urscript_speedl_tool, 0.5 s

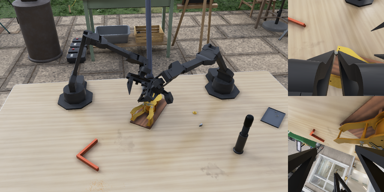R -43 798 1072, -22 55 -80, 91 42 4, 66. L -16 748 957, -61 78 12, 23 4 97, 6. Camera 918, 0 60 80, 100 0 0

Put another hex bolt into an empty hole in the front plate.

speedl(in_tool([0.000, 0.000, 0.000, 0.00, 0.00, 0.00]), a=5) # right
rq_move(2) # right
speedl(in_tool([-0.023, 0.023, 0.148, -0.03, 0.10, 0.08]), a=5) # left
rq_move(255) # left
